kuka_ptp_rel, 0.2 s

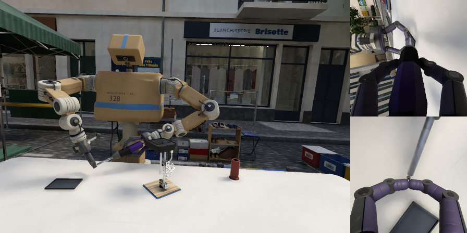R joints 82 9 -102 71 -64 15 111, 386 -56 42, -20 32 -93, 76 65 6, 0, tips 0 -7 129, 0 6 130. L joints 56 54 -119 125 27 -14 42, 320 78 107, 47 -81 -35, -15 32 -94, 27, tips 0 23 146, 0 -20 146. Torso joints 484. Base. Camera 1155 336 409, -99 -3 -14, -4 100 4

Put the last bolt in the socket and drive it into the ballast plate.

R: PTP_REL {A1 0.00, A2 -0.07, A3 0.11, A4 0.18, A5 -0.05, A6 -0.13, A7 0.22}
L: GRIP(12.3)
